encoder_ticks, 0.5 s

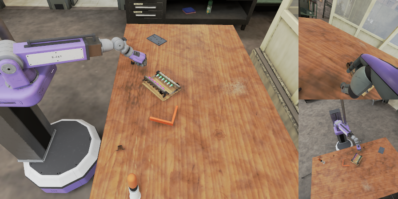R joints -26 82 51 -15 -41 43, 654 283 842, 9 23 -97, 99 -9 7, 15, tips 15 24 122, 15 71 123, 6 36 87, -9 32 78, -18 33 70. Torso joints 598. Base. Camera 723 -740 1655, -1 66 -75, 100 2 0
1754,2983,51,1879,1578,2537,15,15,24,122,15,71,123,6,36,87,-9,32,78,-18,33,70,598,0,0,2048

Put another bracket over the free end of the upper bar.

1593,2960,49,1669,1482,3028,15,15,24,122,15,72,123,6,36,87,-9,31,78,-18,32,71,598,0,0,2048
